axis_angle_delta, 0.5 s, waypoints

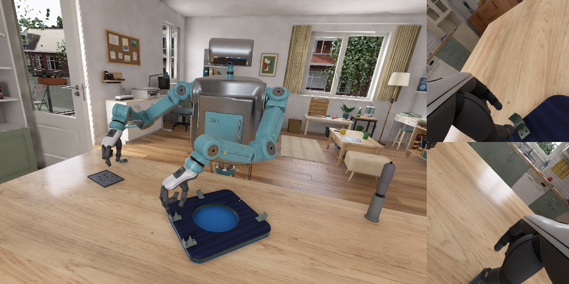R 482 -380 121, 0 1 -100, 100 8 0, 21, tips 15 21 124, 15 72 125, 6 44 74. L 607 -25 84, 0 0 -100, -74 68 0, 18, tips 15 -23 124, 16 -70 125, 6 -44 74. Base. Camera 1137 255 497, -91 -28 -30, -31 95 7

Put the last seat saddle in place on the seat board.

right position: -0.1 0.1 0.1; rotation: -0.59 -0.81 0.00 0.1; thumb: 0.0 0.0 0.0; index: 0.0 -0.1 0.0; middle: 0.0 0.0 0.0
left position: -0.1 0.1 0.1; rotation: -0.54 -0.84 0.00 0.1; gripper: 1.8; thumb: 0.0 0.0 0.0; index: 0.0 0.0 0.0; middle: 0.0 0.1 0.0
base: -8.0 5.6 0.0
